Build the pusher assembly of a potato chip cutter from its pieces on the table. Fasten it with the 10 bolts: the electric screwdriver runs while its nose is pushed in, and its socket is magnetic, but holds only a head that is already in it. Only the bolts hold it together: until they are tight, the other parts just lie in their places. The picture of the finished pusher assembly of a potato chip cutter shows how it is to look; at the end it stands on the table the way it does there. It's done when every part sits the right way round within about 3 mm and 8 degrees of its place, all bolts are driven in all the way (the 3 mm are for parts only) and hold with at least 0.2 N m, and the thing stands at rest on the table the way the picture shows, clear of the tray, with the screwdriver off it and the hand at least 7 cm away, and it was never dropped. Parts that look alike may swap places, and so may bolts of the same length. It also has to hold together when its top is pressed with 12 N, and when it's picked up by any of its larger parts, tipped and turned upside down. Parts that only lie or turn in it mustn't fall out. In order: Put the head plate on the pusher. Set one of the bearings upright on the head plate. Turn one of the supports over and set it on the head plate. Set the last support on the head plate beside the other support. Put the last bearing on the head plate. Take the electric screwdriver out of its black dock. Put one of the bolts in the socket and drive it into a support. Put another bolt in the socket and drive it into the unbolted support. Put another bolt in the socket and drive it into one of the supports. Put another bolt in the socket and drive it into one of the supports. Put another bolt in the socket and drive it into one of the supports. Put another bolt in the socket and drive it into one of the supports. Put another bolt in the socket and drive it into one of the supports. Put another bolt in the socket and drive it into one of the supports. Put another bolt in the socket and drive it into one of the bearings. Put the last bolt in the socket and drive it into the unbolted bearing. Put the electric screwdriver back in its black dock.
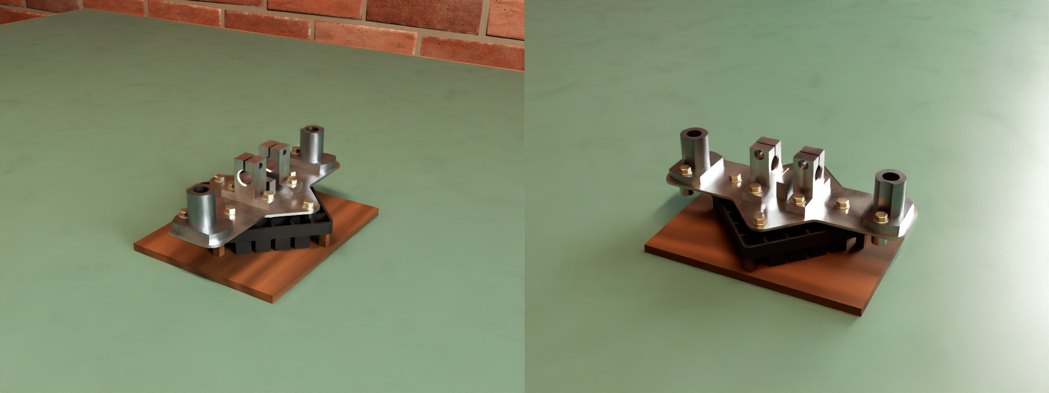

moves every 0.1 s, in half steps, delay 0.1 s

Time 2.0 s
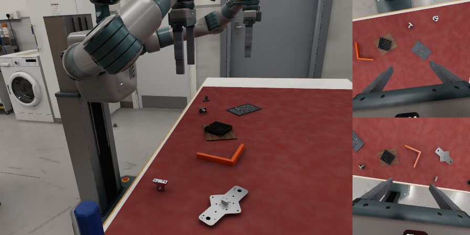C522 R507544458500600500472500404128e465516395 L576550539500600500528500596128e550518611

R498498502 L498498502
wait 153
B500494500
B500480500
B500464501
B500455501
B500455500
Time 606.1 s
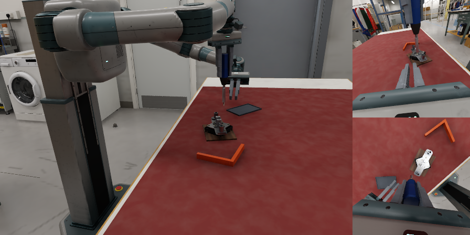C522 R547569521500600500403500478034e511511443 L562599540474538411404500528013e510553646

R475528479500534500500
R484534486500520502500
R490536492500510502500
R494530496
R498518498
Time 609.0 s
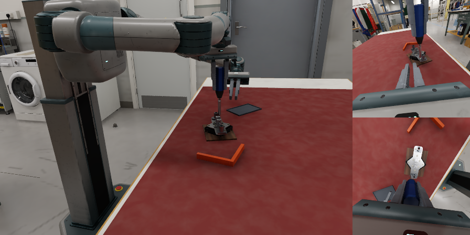C522 R543581517500600500400500499034e510518439 L561599540474538411404500528013e510553646

R498500502
R496500502
R494500500
R492498498
R492498496
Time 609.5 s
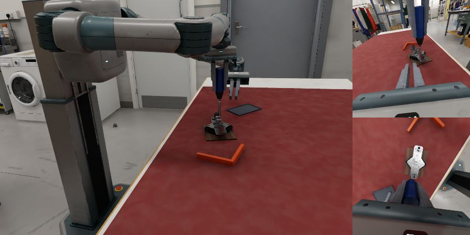C522 R542582518500600499400500499034e510518439 L562599540474538411404500528013e510553646

R494500494502500500500
R498500494
R502500494
R502500498
R502500500
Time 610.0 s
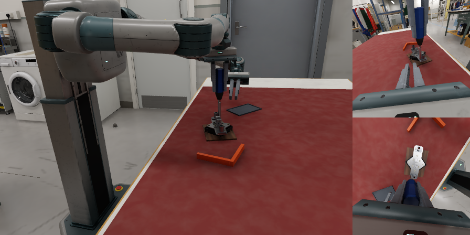C522 R542583517500600501400500499034e510519438 L561599540474538411404500528013e510553646

R500498504
R498498504
R496498502
R496498498
hold
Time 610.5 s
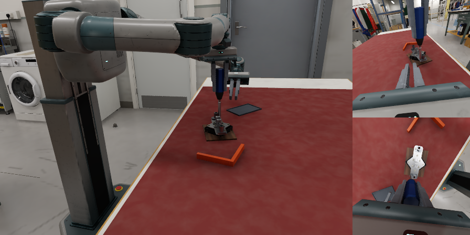C522 R542583518500600499400500499034e510518439 L562599540474538411404500528013e510553646

hold
hold
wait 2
Re500494502
hold
hold
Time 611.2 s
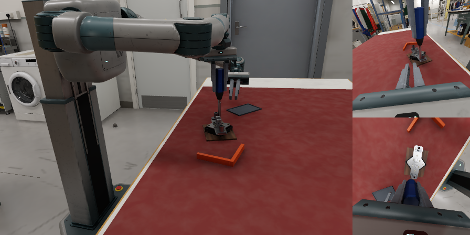C522 R542583517500600500400500499034e510517439 L562599540474538411404500528013e510552646

L496500498
hold
hold
hold
hold
L498498498500500500494
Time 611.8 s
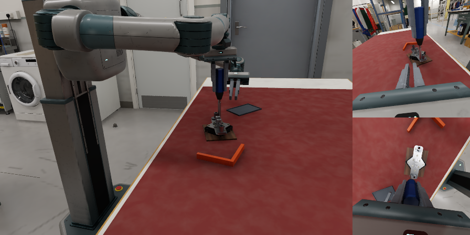C522 R542583517500600500400500499034e510517439 L561599540474538411404500528013e510552646

L496498494
R496498498 L496500488502504498500
R496500498 L491504468504508496500
R496502498 L489506448508514494500
R498506498 L482510422510520494500
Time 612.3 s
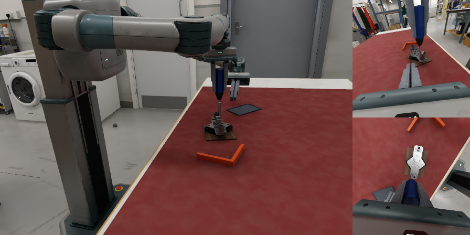C522 R542583517501600500400501499034e510517438 L560600535471540413405501532003e513553642

R498508498 L479512407512526494500
R498508498 L477512397512530494500
R496508498 L477510395512532492500
R496508498 L477510395512532494500
R496508500 L475512395510532494500
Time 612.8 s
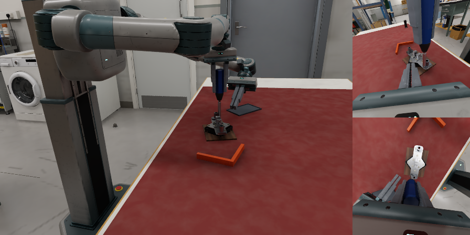C522 R542584517501600500400501499034e510518438 L556603513455549425415502553003e526555621

R498508498 L477518397508532496500e550500369
R498510498 L477524403506530498500
L480530417504526498500
R496510500 L480534433504520498500
R496512500 L481538453
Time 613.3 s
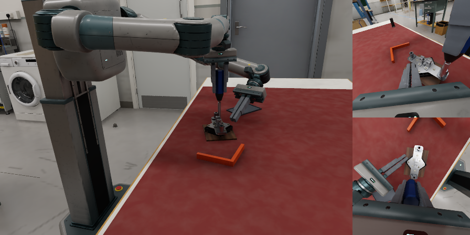C522 R542584517500600500400500499034e510518439 L552609492440552439429501570003e534556594

L483538470502506500500
L486536484
R498512500 L490532490
L494526492
L496520496
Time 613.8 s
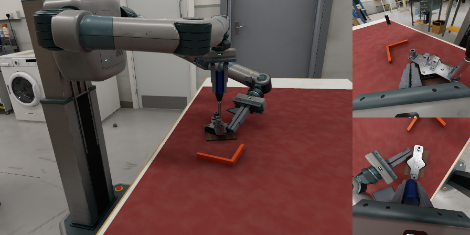C522 R542584517501600500400501498034e510518439 L549617488438553441431500572003e533560587

L498516498
L498514500
L498514500
L496516500
R498510498 L496518502
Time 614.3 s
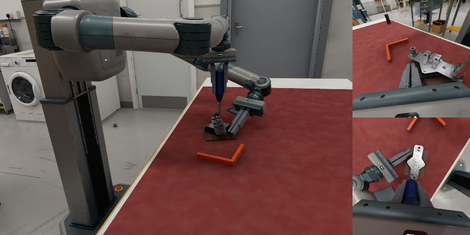C522 R542584517501600500400501499034e510519439 L549618487438552441431500572003e532561585

hold
hold
hold
hold
hold
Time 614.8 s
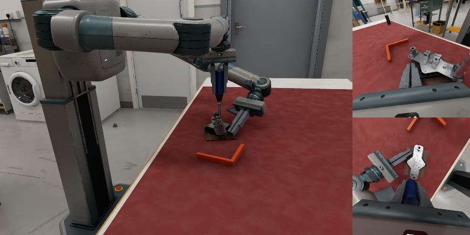C522 R542585517501600500400501499034e510519439 L549618487438551440431501572003e532561585

hold
hold
hold
hold
hold
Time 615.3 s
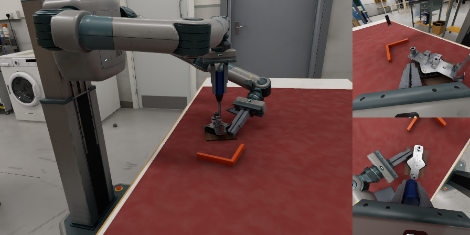C522 R542585517501600500400501498034e510519439 L549618487438551440431501572003e532561585

hold
hold
hold
hold
hold
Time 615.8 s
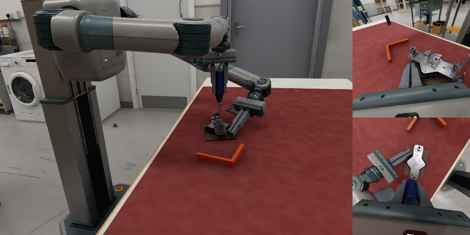C522 R542585517501600500400501498034e510519439 L549618487438551440431501572003e532561585

hold
hold
hold
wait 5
R498504498
R498500498
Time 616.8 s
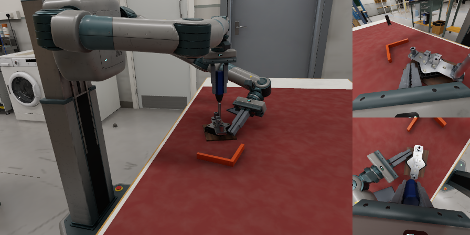C522 R542585517501600500400501498034e510519439 L549618487438551440431501572003e532561585

R498494498
R498490498
R498488498
R498484498
R498480498
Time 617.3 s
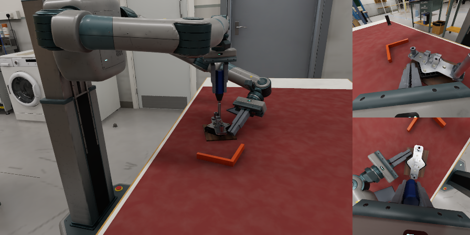C522 R542583517501600500400501499034e510518438 L549618487438551440431501572003e532561585

hold
hold
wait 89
R500494498
R500492498 L494516502
R500484500 L494510502
